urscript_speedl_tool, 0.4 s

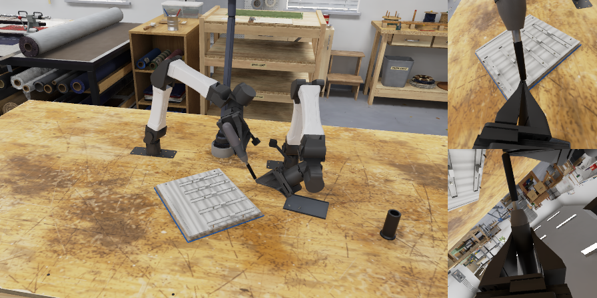R 63 579 1027, -6 27 -96, 86 -48 -19, 31. L 132 687 1014, -79 62 7, 31 29 91, 2. Camera 798, 1 49 87, 100 -2 0

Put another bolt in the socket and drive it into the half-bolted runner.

speedl(in_tool([0.002, 0.000, 0.000, 0.00, 0.00, 0.00]), a=5) # right
rq_move(165) # right
speedl(in_tool([-0.001, 0.006, -0.001, -0.10, 0.00, -0.54]), a=5) # left
rq_move(250) # left
